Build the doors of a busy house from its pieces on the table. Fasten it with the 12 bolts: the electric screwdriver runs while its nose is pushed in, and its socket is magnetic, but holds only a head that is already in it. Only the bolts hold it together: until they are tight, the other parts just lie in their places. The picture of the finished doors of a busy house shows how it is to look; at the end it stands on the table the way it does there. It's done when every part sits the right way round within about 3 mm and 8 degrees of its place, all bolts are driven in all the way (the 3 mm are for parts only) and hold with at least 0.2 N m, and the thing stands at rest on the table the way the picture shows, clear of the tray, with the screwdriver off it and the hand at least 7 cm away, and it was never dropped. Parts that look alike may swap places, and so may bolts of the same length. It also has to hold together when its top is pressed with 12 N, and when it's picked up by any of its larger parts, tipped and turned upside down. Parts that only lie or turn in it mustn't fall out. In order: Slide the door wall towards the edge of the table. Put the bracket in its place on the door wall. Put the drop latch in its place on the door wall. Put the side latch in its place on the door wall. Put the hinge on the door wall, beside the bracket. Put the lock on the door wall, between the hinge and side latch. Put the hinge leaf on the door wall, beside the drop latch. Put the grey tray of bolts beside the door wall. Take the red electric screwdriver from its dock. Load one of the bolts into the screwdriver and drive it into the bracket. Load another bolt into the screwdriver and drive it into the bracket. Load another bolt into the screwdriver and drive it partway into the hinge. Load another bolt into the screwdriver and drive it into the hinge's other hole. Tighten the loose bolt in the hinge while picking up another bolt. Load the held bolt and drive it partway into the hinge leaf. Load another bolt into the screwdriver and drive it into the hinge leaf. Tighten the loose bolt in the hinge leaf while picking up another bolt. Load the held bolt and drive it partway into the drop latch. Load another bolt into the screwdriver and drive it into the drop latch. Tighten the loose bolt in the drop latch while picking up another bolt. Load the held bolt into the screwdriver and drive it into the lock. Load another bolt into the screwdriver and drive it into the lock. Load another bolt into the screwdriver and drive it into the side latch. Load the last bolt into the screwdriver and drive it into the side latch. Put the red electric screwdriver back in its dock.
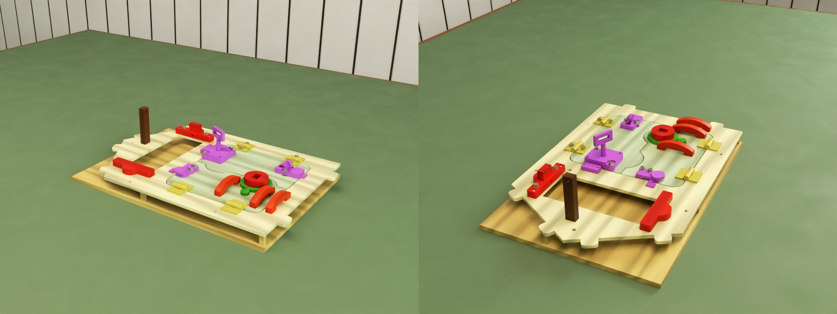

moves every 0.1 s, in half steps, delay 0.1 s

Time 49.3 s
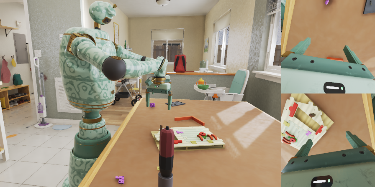C512 R525570483499600500413499549110e475515430 L539571577500600500598500519110e509516643

B498480500
B498473500
B497466500
B497460501
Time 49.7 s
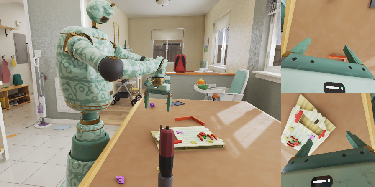C512 R522570472499600500413499549110e473515420 L537571566500600500598501519110e506516632

B496455501
B496450500
B496445500
B496442501
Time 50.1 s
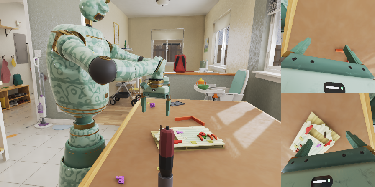C512 R518570456499600500413499549110e469515405 L533571549500600500598500519110e503516618

B495440501
B495439500
B495438500
B495439500
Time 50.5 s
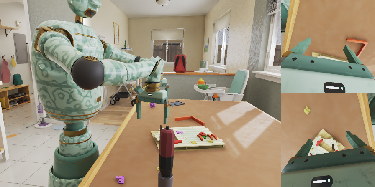C512 R513570431499600500413499548110e464515382 L527571525500600500598500519110e497516594

B495440501
B496443501
B496446500
B496450500
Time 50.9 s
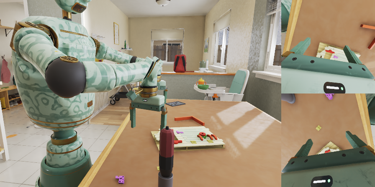C512 R507570408499600500412499548110e458515357 L521571501500600500598500519110e491516570

B496455500
R498498501 B497461500
B498468500
B498475500
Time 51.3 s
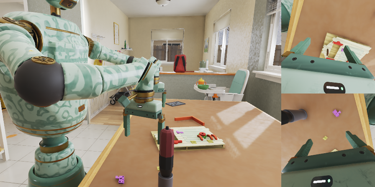C512 R503570388499600500412499548110e453515336 L516571482500600500598500519110e486516548

B498482500
B499489500
hold
hold
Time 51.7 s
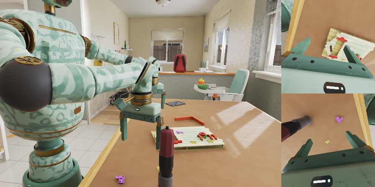C512 R501570383499600500412499548110e452515331 L515571477500600500598500519110e485516543

hold
hold
hold
hold
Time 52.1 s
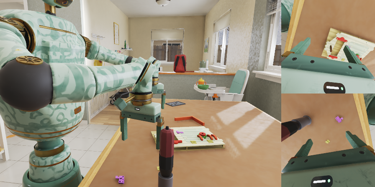C512 R501570384499600500412499548110e452515331 L515571477500600500598500519110e485516543

hold
hold
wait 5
L500500500500502500500
L501502497500512500500
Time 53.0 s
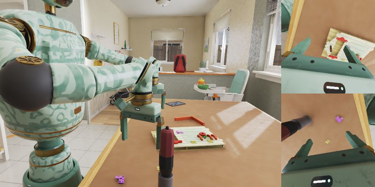C512 R501570384499600500412499548110e452515331 L515571478500600500598500519110e485516543

L503504491500526500500
L506506484500546500500
L509508477500566500460
L511510473499582498460
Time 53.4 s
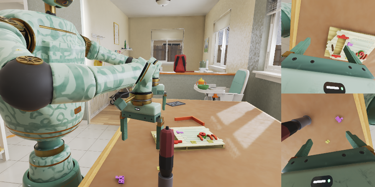C512 R501570384499600500412499548110e452515331 L516572476499600500600501501110e485517541

L514512471499588498460
L514514471499592498460
L512514471502592499476
L512514471502592499500
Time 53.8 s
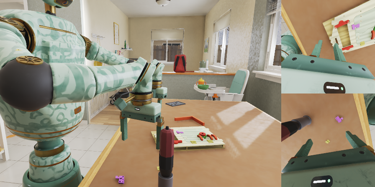C512 R501570384499600500412499548110e452515331 L519574470499600500582500443029e487521535

L513514469499590498500
L512516471499580498500e498526465
L510518472499566498500
L507516478500546500500
